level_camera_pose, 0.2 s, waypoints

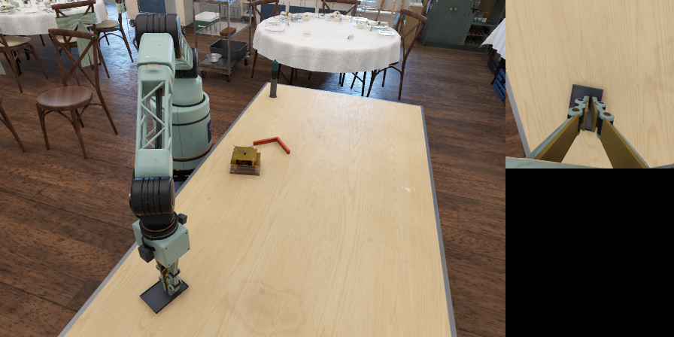R -212 842 574, -1 100 1, 78 1 -62, 6. Base. Camera 867, 1 59 80, 100 -2 0
R447710394499600501578501438006 B500500500

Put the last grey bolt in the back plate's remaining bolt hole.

R447707394499600501578501438000
